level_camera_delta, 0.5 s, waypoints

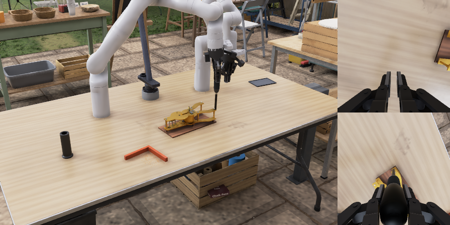R 227 628 1690, 10 100 2, 3 1 -100, 34. L 307 705 1872, 0 100 0, -73 0 -68, 11. Camera 876, 0 44 90, 100 1 0

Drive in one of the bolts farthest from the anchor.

R496511499499500504491
